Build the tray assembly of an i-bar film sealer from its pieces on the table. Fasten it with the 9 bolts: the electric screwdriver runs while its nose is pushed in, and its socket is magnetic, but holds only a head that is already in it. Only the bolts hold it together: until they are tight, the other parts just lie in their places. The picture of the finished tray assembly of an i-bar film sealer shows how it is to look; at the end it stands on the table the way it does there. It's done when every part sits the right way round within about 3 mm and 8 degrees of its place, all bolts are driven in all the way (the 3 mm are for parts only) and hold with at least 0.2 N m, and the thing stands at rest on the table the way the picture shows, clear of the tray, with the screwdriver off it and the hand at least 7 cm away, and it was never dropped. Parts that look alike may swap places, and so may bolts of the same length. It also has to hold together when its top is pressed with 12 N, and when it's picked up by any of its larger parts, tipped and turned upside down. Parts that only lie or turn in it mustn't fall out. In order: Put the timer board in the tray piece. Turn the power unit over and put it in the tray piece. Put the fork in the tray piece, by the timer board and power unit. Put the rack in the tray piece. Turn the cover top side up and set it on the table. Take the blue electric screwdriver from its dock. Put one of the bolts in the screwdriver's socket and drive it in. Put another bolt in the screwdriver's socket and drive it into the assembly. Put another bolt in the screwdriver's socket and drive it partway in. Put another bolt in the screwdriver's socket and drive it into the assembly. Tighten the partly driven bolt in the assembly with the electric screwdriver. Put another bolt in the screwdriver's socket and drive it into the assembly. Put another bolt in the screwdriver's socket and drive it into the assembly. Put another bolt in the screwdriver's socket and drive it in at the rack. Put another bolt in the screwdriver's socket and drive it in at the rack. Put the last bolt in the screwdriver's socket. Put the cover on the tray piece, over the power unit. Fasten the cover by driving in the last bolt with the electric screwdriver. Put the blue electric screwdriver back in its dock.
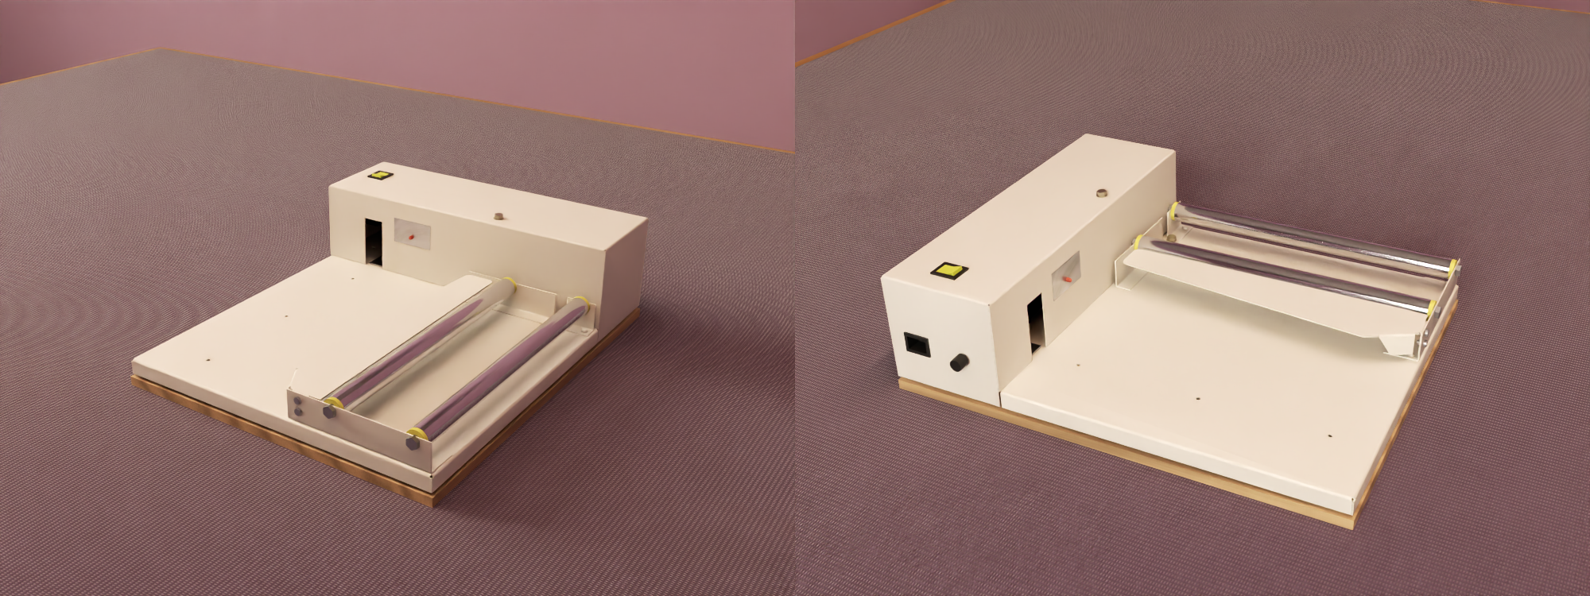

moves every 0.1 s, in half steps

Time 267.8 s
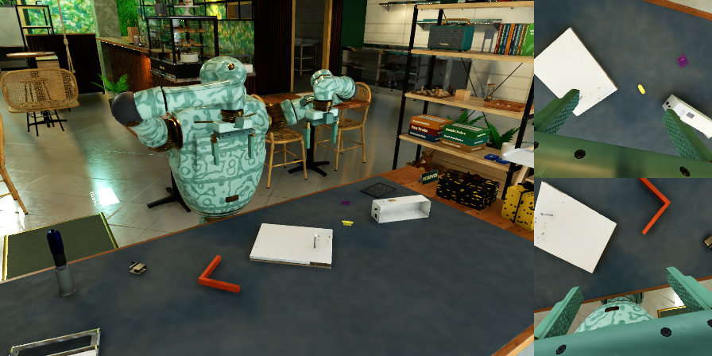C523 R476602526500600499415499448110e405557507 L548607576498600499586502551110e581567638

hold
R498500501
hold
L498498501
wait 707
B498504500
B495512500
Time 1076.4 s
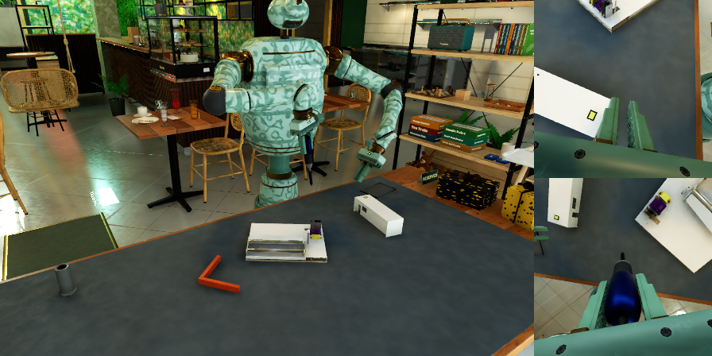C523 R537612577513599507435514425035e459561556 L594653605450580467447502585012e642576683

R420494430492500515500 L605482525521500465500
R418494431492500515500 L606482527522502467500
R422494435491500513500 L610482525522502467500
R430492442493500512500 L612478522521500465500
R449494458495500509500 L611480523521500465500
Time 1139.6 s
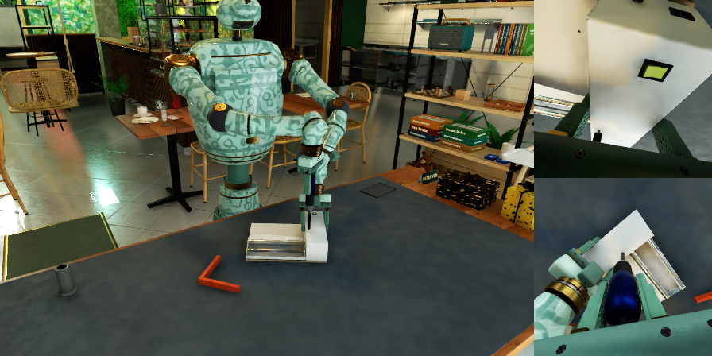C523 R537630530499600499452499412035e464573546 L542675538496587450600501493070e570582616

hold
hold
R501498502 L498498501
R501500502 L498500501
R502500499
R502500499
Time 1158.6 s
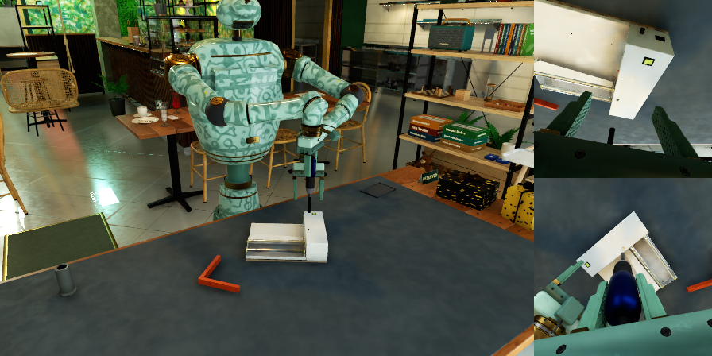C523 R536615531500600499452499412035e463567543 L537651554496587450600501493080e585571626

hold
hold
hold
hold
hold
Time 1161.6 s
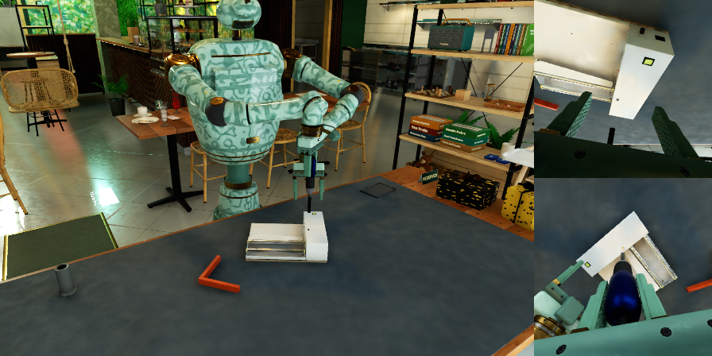C523 R536615531500600499452499412035e463567543 L537651554496587450600501493080e585571626

hold
hold
hold
hold
hold
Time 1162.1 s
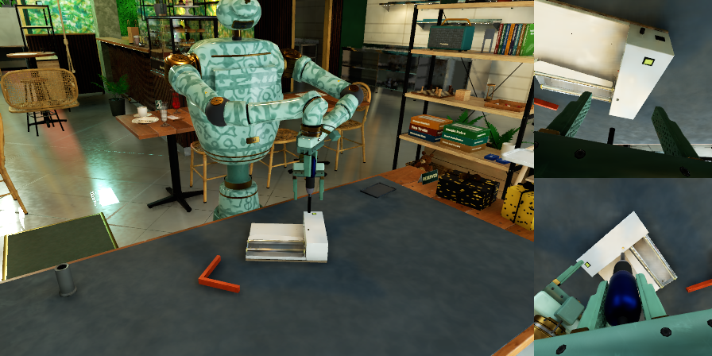C523 R536615531500600499452499412035e463567543 L537651554496587450600501493080e585571626

hold
hold
hold
hold
hold
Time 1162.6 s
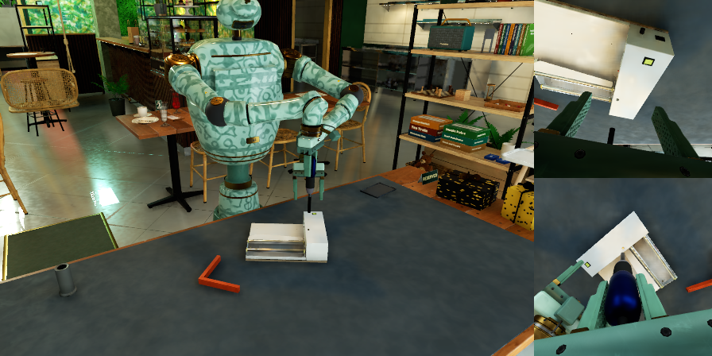C523 R536615531500600499452499412035e463567543 L537651554496587450600501493080e585571626

hold
hold
hold
hold
hold
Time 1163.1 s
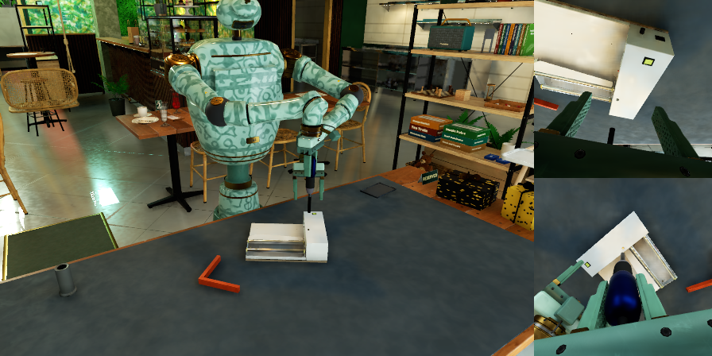C523 R536615531500600499452499412035e463567543 L537651554496587450600501493080e585571626

hold
hold
hold
hold
hold
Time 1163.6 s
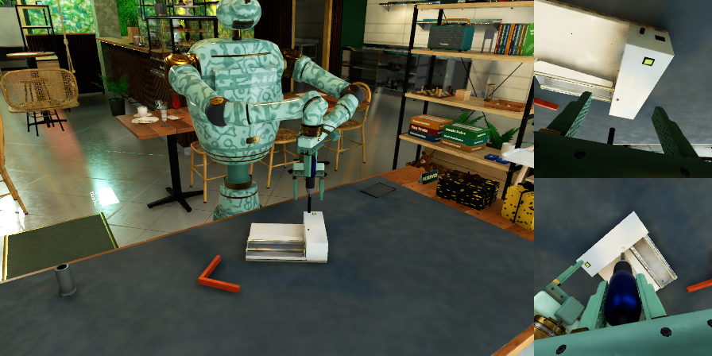C523 R536615531500600499452499412035e463567543 L537651554496587450600501493080e585571626

hold
hold
hold
B500498500
B499493500
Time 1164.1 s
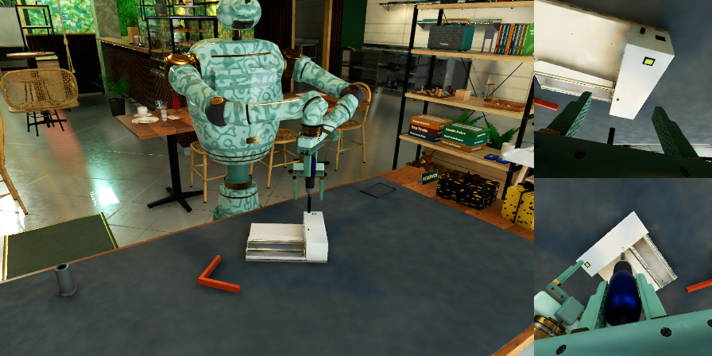C523 R536615531500600499452499412035e463567543 L537651553496587450600501493080e585571626

L498498501 B498487500
B497481500
B496475500
B495469500
B494464500
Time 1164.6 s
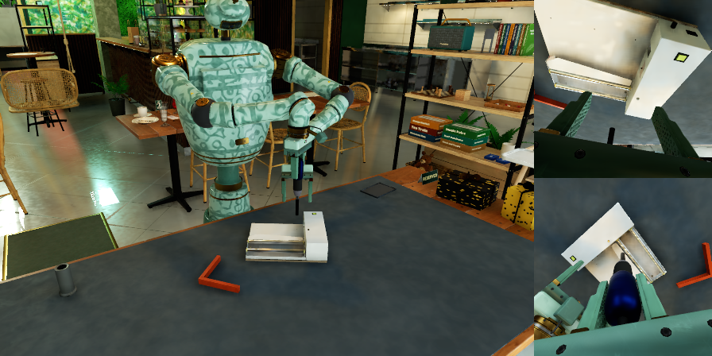C523 R524615526500600499452499412035e452567538 L525651549496587450600501493080e574571622

B493460500
B493455500
B493451500
B492448500
B491445500
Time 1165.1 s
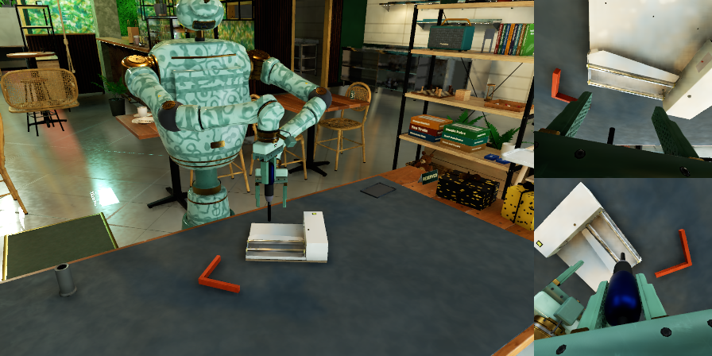C523 R500615516500600499452499412035e429567529 L501651539496587450600501493080e551571612

B491444500
B491442500
B491441500
B491442500
B491443501
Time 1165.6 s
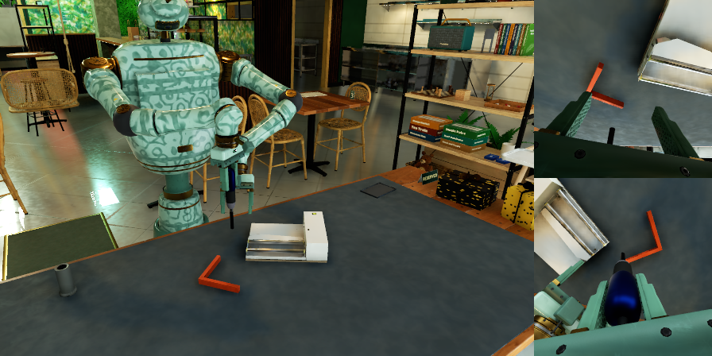C523 R471615504500600499452499412035e400567517 L471651527496587450600501494080e522571601

B491446500
B491447500
B492449500
B493453500
B493458500
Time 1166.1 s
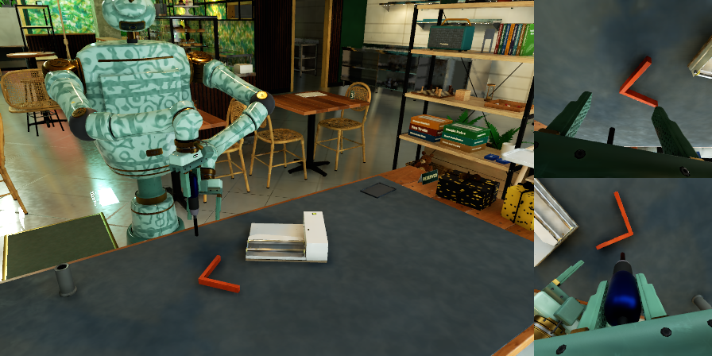C523 R445615494500600499452499412035e375567507 L446651517496587450600501494080e497571590

B494462500
B495468500
B496473500
B497479500
B497485500
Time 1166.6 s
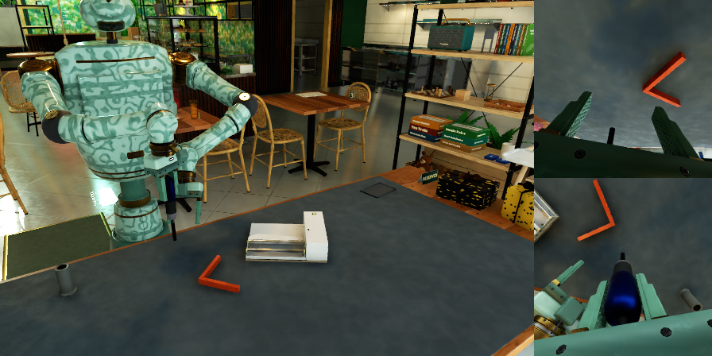C523 R432615488500600499452499412035e359567501 L432651511496587450600501494080e481571584

B498492500
hold
hold
hold
hold
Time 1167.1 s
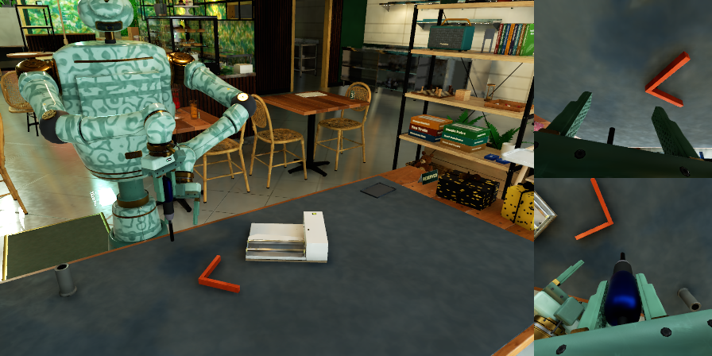C523 R431615488500600499452499412035e357567500 L431651511496587450600501494080e479571583

hold
hold
hold
hold
hold
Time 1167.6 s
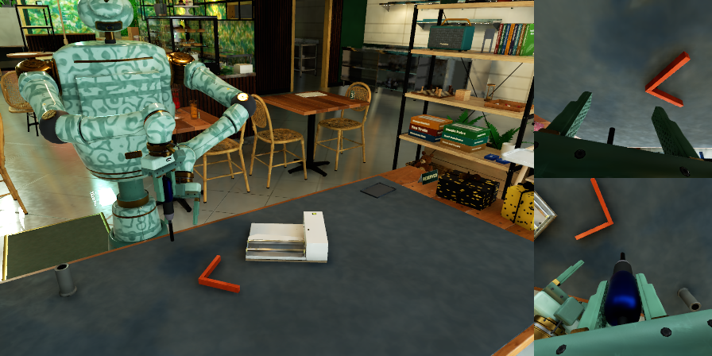C523 R431615488500600499452499412035e357567500 L431651511496587450600501494080e479571583

hold
hold
hold
hold
hold
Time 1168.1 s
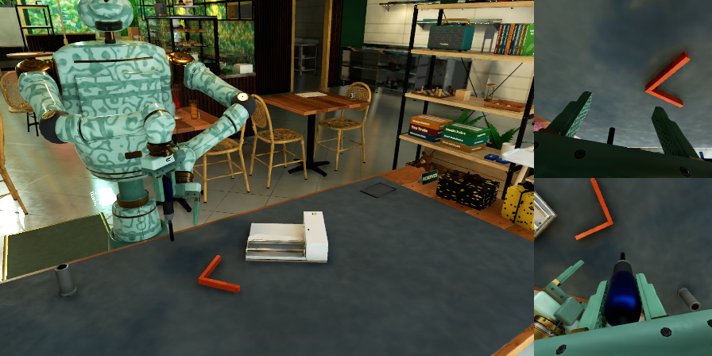C523 R431615488500600499452499412035e357567500 L431651511496587450600501494080e479571583

hold
R491498500500506500500
R477498498500512500500
R455500493500524500500
R434502487500538500500
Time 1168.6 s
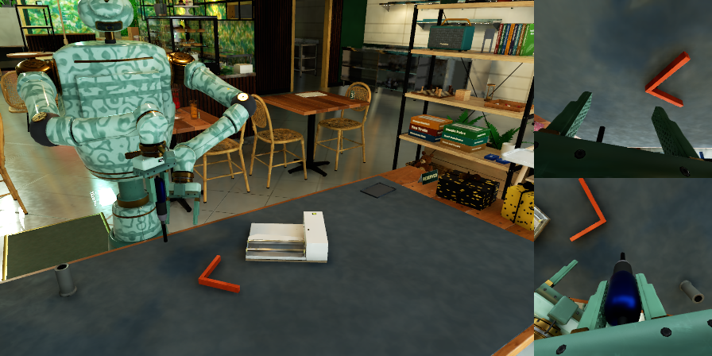C523 R424615487500600498441499419035e352568497 L431651511496587450600501494080e479571583

R415504485502550499500
R404504484503556501500
R397504483501560502500
R394504482501562502500
R390506484501564502500
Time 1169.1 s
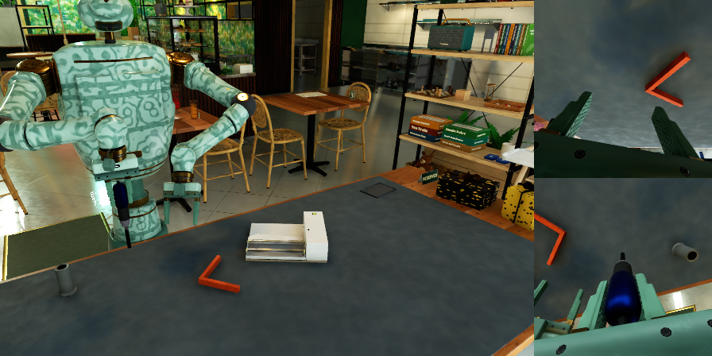C523 R400617482500600498410499456035e326569488 L431651511496587450600501494080e479571583

R392506483503562501500e396498492
R393508480501562502500
R396510481501562502500
R396508481500562500500
R398506482500560500500
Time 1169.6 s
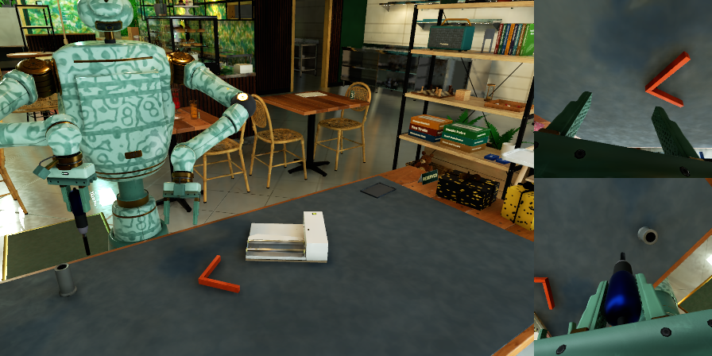C523 R369620476500600499401500517035e299567488 L431651511496587450600501494080e479571583

R406504485501556502500
R421502487501548502500
R444502489500534500500
R463500493500520500500
R483498497500510500500
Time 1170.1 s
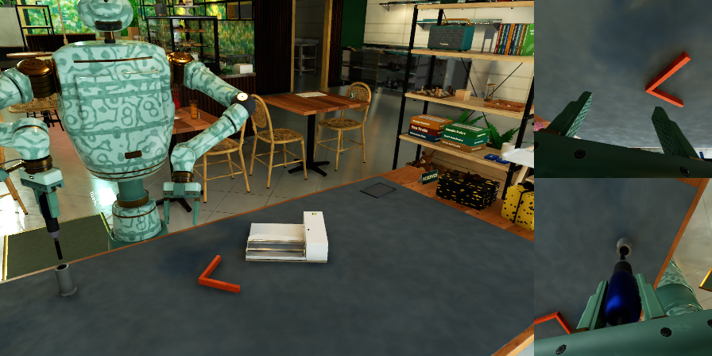C523 R352621473499600500412499548035e282563492 L431651511496587450600501494080e479571583

hold
R500498500
hold
hold
hold
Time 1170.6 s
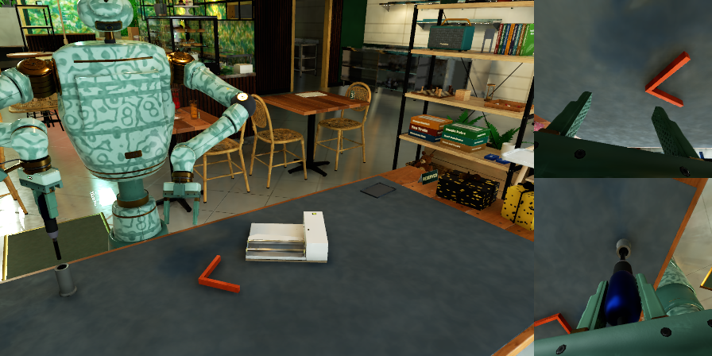C523 R352621473499600500412500548035e282563493 L431651511496587450600501494080e479571583

hold
hold
hold
hold
hold
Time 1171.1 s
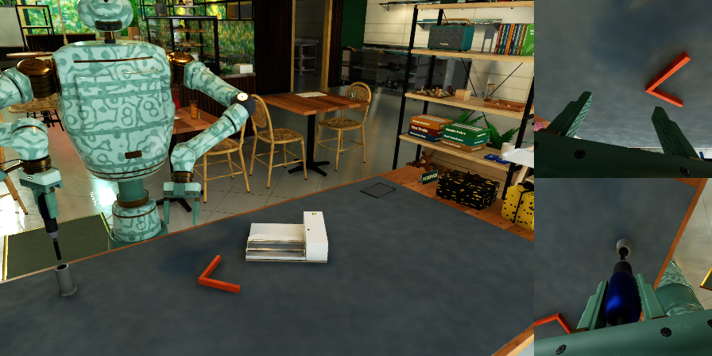C523 R352621473499600500412500548035e282563493 L431651511496587450600501494080e479571583

hold
hold
hold
hold
hold
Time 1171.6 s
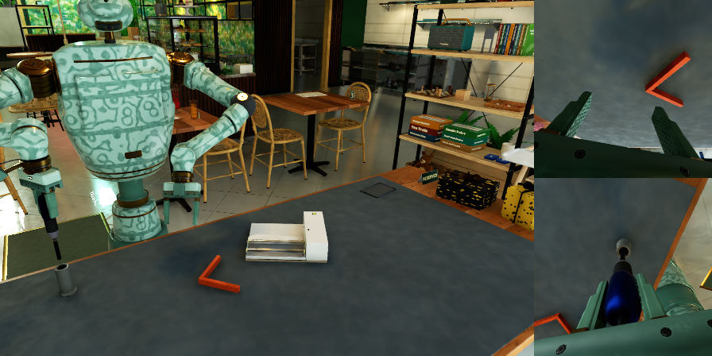C523 R352621473499600500412500548035e282563493 L431651511496587450600501494080e479571583

hold
hold
hold
hold
hold
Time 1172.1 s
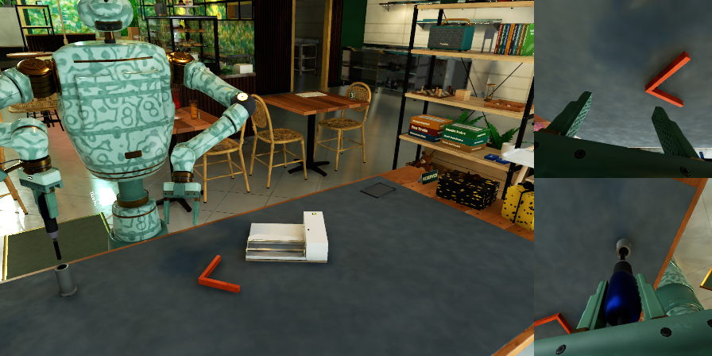C523 R352621473499600500412500548035e282563493 L431651511496587450600501494080e479571583

hold
hold
hold
hold
hold
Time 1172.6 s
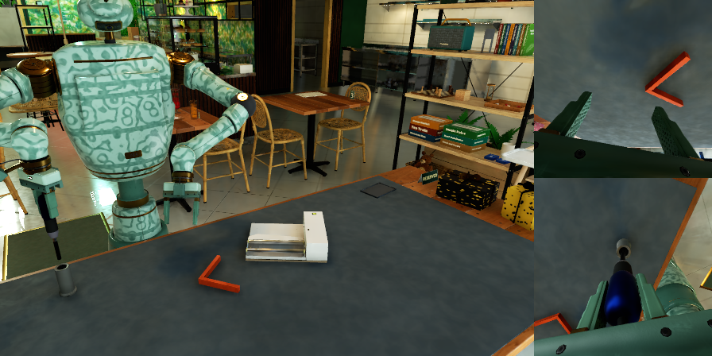C523 R352621473499600500412500548035e282563493 L431651511496587450600501494080e479571583

hold
R501502502
R501508502
R500518504
R500526504
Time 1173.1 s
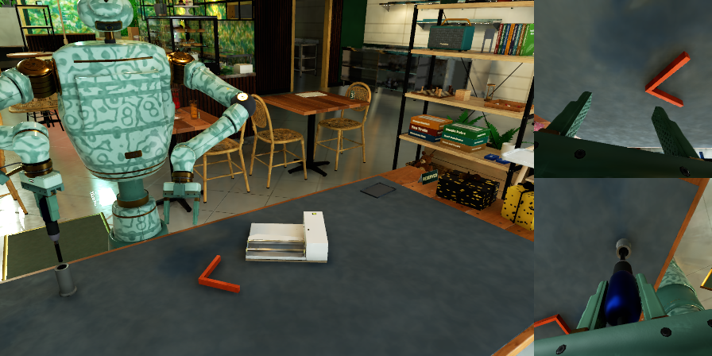C523 R352624473499600500412499548035e282564493 L431651511496587450600501494080e479571583

R499536503499500503500
R499546503
R500552504500500500500
R499556503
R499550503
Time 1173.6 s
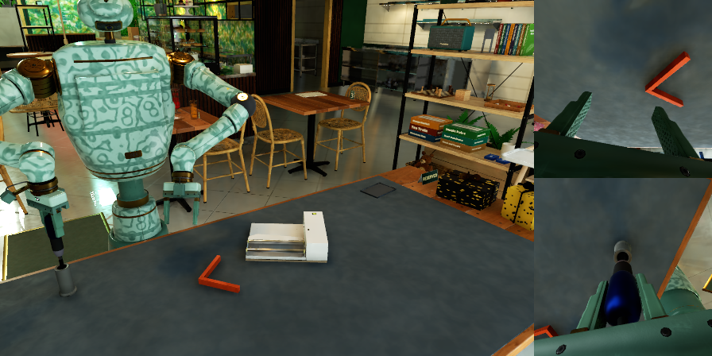C523 R352638474498600500412499548035e284570494 L431651511496587450600501494080e479571583

R499542503
R499530503
R499518503
R500506500
hold
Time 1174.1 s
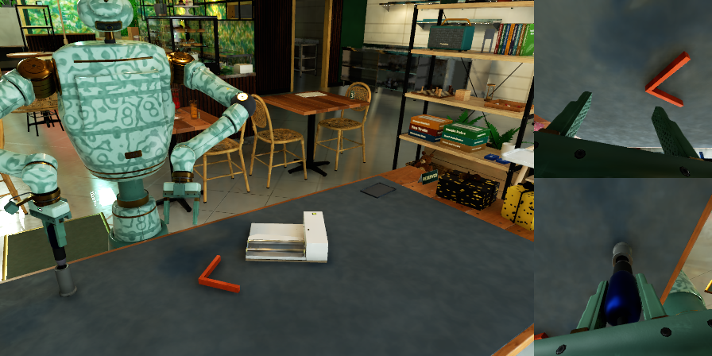C523 R352644474498600500412499548035e285573495 L431651511496587450600501494080e479571583

hold
hold
hold
hold
hold
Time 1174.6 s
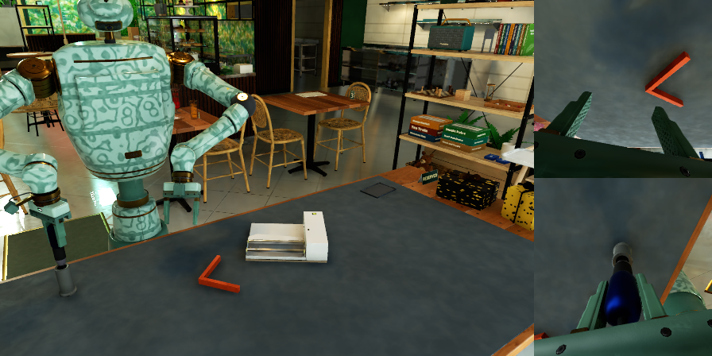C523 R352644474498600500412499548035e285573495 L431651511496587450600501494080e479571583

hold
R500502500
R500506500
R501508502
R501506502
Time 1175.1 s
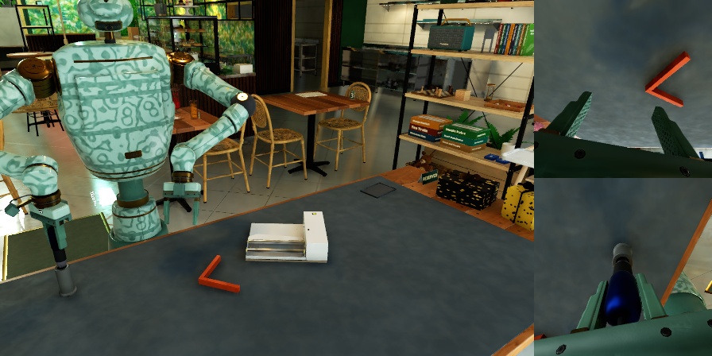C523 R352646474498600500412499548035e285574495 L431651511496587450600501494080e479571583

R501506502
R501506502
R501506502
R501506502
R501496502
